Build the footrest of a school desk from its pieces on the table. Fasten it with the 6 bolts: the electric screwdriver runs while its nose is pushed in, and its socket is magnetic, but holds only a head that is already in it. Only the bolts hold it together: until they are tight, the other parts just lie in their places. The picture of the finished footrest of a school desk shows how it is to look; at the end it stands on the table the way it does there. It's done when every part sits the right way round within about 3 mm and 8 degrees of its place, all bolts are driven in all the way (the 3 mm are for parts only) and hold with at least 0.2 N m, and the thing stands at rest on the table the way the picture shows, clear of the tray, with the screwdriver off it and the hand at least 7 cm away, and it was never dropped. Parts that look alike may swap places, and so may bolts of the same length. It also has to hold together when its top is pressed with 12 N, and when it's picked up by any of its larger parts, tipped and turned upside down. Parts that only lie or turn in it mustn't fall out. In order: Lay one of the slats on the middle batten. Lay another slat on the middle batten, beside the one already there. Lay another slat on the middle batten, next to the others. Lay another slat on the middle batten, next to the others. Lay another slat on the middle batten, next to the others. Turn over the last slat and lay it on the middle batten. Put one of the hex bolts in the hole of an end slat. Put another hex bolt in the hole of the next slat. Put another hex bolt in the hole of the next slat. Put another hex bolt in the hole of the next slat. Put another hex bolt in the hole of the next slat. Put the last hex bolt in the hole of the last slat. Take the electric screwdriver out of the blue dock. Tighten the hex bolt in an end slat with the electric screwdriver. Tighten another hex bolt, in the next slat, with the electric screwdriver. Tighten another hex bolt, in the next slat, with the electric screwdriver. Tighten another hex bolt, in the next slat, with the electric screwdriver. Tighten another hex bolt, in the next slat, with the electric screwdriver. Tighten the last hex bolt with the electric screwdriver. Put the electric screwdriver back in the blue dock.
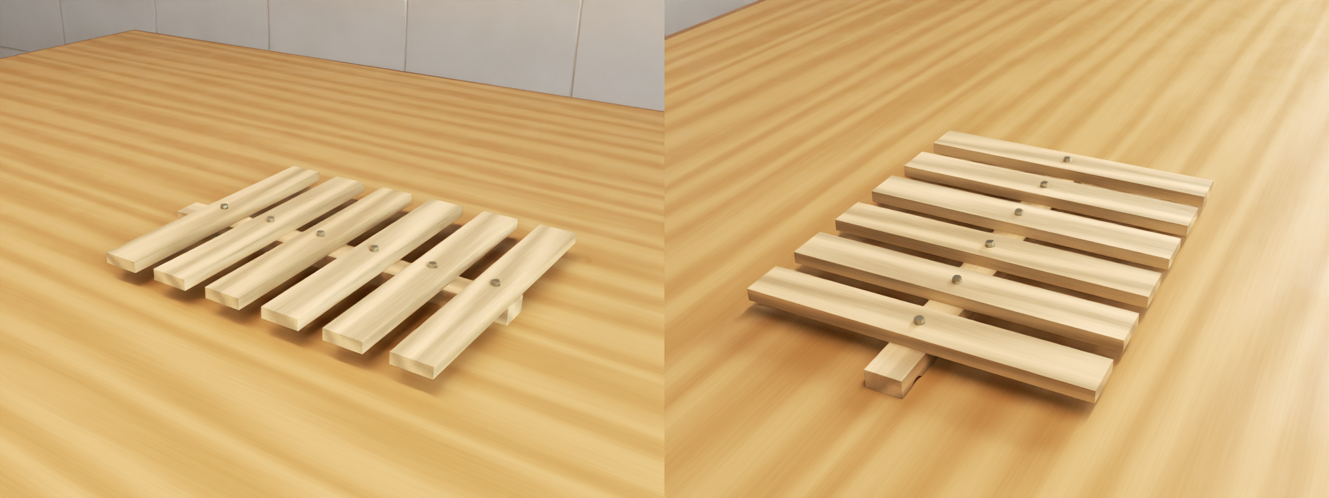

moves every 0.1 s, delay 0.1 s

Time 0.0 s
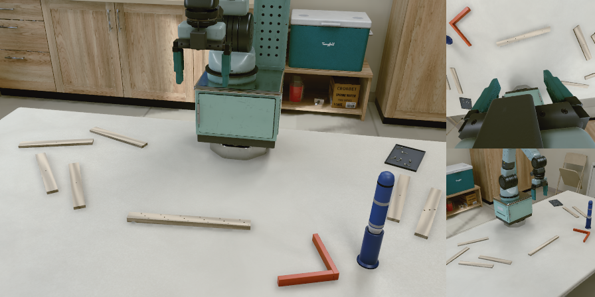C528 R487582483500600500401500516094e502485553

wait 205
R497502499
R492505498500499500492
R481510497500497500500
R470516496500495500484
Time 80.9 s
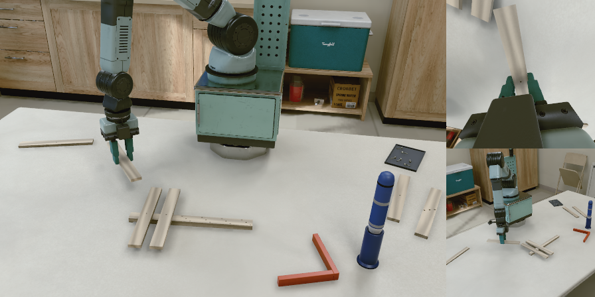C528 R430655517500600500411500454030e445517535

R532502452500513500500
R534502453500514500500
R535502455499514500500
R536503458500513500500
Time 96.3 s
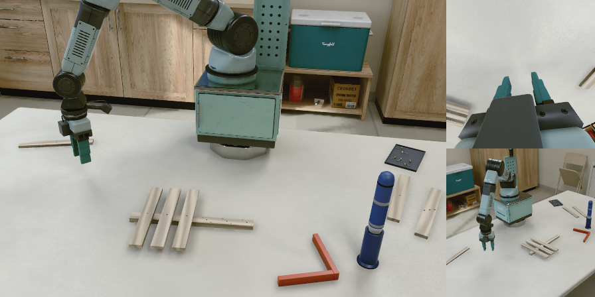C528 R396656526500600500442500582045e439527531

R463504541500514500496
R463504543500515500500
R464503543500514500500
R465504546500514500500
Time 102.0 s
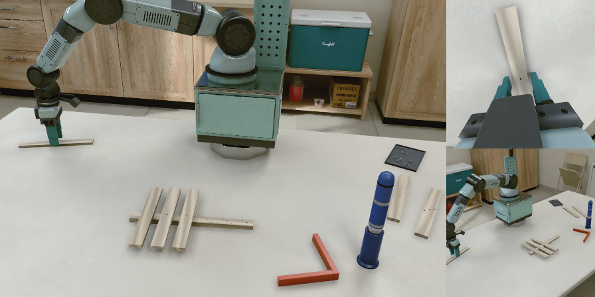C528 R361667571500600500488500599044e418551558

R500505500
hold
hold
R500500500500500500460
R500500500500500500460
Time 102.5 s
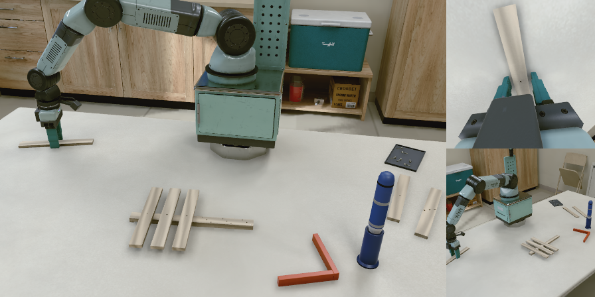C528 R361669571500600500488500599044e418553558

R500500500500500500460
hold
R500500501500500500470
hold
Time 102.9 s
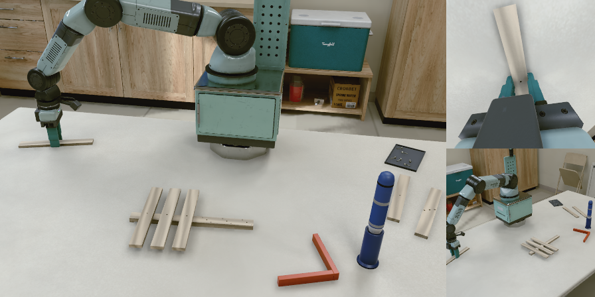C528 R361669571500600500488500599030e418553558

hold
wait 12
R500497499
R500492499
R501484498500501500500
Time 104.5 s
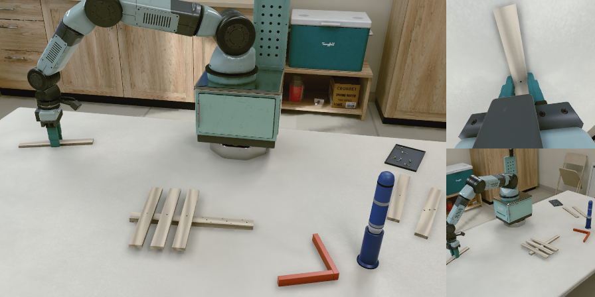C528 R361669571500600500488500599030e418553558

R502477496500502500500
R507476489500504500500
R514479480500507500500
R523485469500511500500
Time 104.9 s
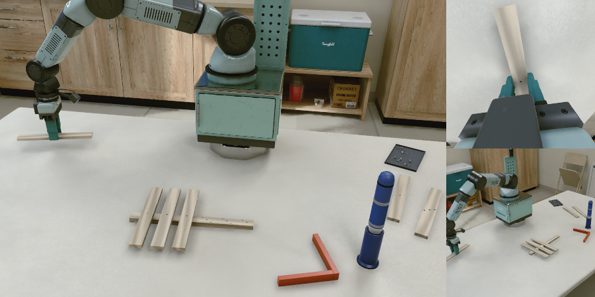C528 R362661569499600500490500600030e420546556

R528490462500514499500
R532494458500516499500
R534496457500517500500
R536496455500517500500
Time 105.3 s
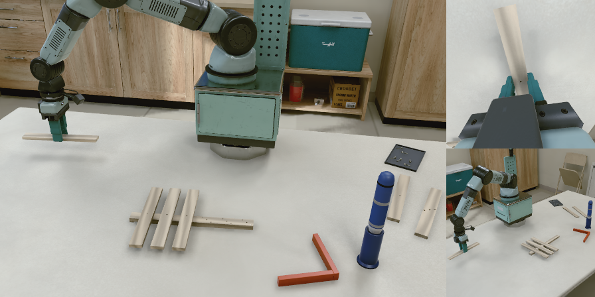C528 R374656553500600500512500599030e429535542

R537496456500517500500
R538498458500517499500
R540499459500517500500
R541500461500517500500
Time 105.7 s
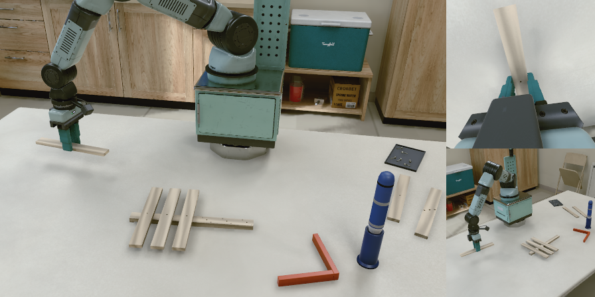C528 R387655537500600500533500594030e436531531

R540499462500516500500
R542499461500517499500
R541498463500517499500
R541499464500517500500
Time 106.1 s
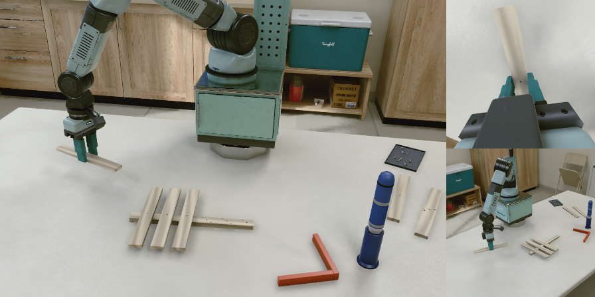C528 R404655521500600500554500584030e448527519

R542500464500517500500
R543500464500517500500e539498473
R543499465500517500500
R545500465500517500500
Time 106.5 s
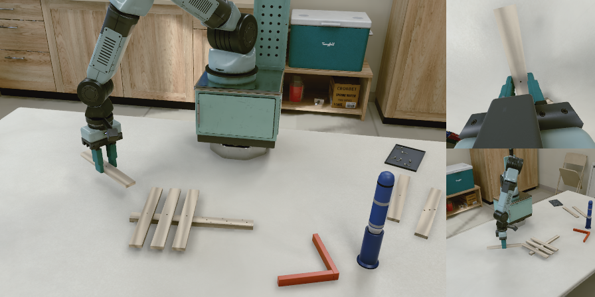C528 R421654506500600501573500568030e462525509

R547501466500517500500
R547502468500517500500
R547503470499517500500
R548503471499517500500
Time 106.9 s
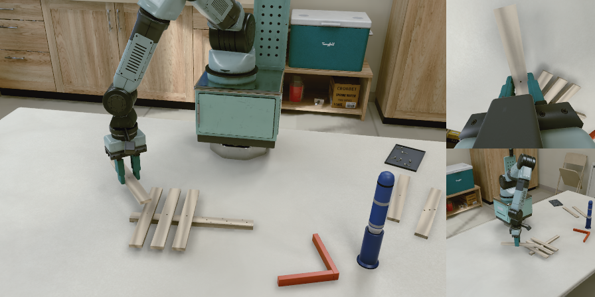C528 R440655492500600501587500549030e480525500

R549504472500517500500
R550505473500516499500
R550506474500517500500
R549506475500517500500
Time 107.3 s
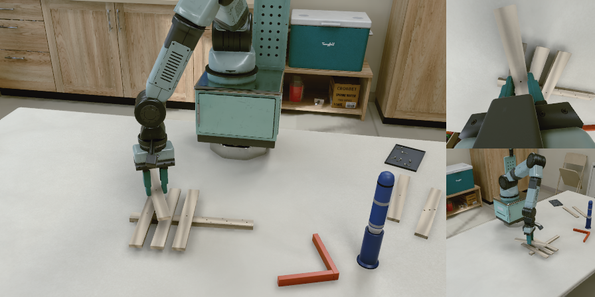C528 R460656481500600500596500527030e498527495

R550506475500516500500
R547507479500515500500
R544508481500514500500
R533510487500511500500
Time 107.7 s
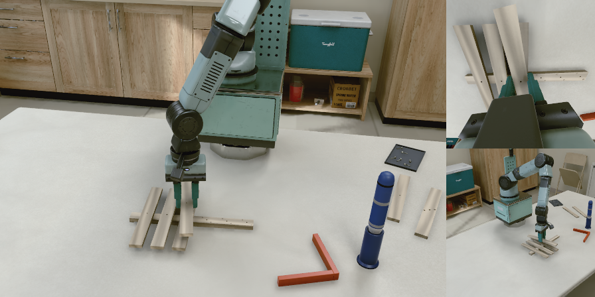C528 R480659471500600500600500504030e517531493

R523511490499508500500
R510510496
R503507498
R500504499
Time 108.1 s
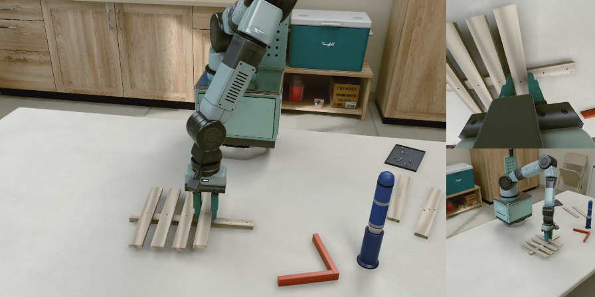C528 R490663467500600500600500492030e525535492

hold
hold
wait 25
R499500501
R499502501
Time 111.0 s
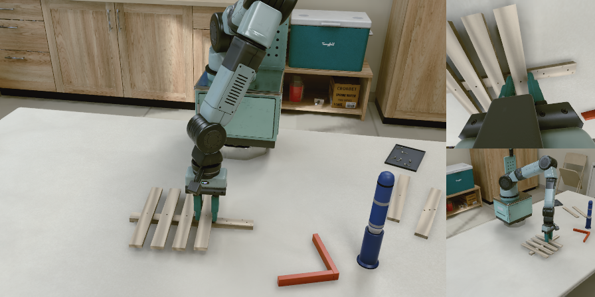C528 R490664466500600500600500492030e524536492

R499503501
R500503500
R500502500
R501502500
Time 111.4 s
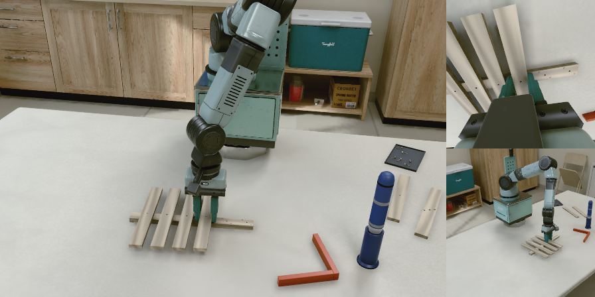C528 R489665467500600500600500492030e524536491

R501503500
hold
hold
R502503500
R503503500
R504503500
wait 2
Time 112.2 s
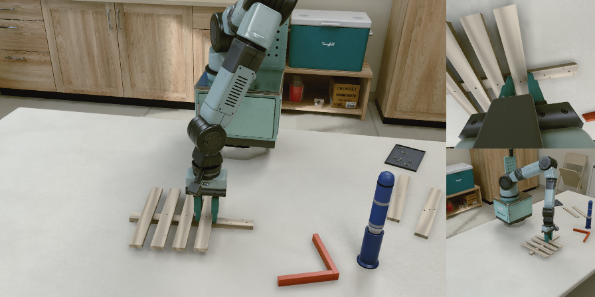C528 R490665467500600500600500492030e524536491

R502501500501500499500
hold
hold
hold
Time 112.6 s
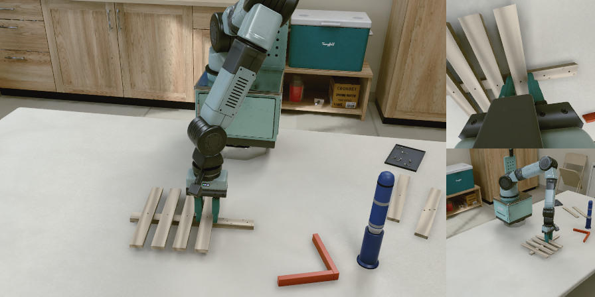C528 R490666467500600501600500492030e525537491

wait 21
R501501500500500500514
R501501500500500500507
R501500500
hold
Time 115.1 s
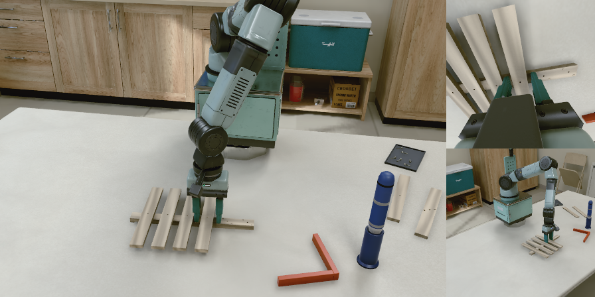C528 R491666467500600501600500492037e525537491

hold
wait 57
R500499500
R500495500
R502491500500499500500
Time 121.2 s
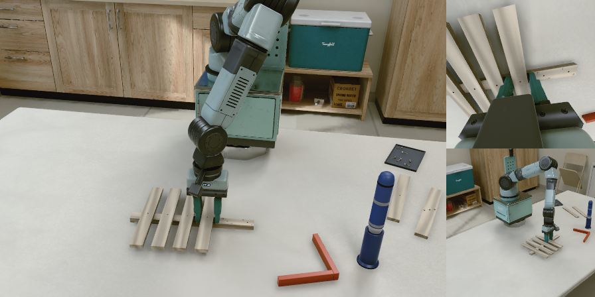C528 R491666467500600501600500492037e525537491

R506486500500496500500
R513484499500493500500
R522486497500488500500
R529491498500484500504
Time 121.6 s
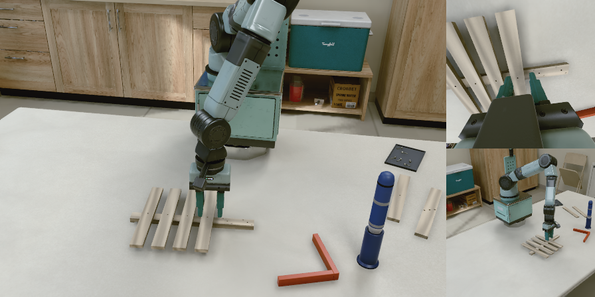C528 R493660467500600500600500497037e527533494

R533494498500482500500
R535495498500481500500
R535496498500480500500
R536497499500480500500e521497511
